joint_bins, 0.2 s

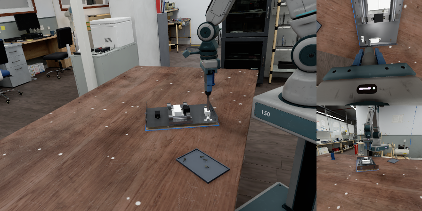R joints 68 17 6 134 -4 29 -29, 216 -311 155, -1 0 -100, -51 -86 0, 34. Torso joints 524. Base. Camera 864 394 497, -45 -80 -40, -85 52 -7

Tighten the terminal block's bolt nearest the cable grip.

128 128 128 128 128 128 128 0 128 128 128 128
